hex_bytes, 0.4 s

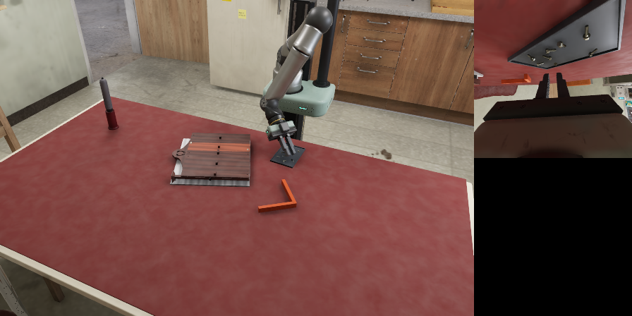R 212 816 1176, 35 58 -73, 90 0 43, 14. Base. Camera 1616, 0 58 81, 100 0 0

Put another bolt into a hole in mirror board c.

84784686480B7BC812DF9800800800
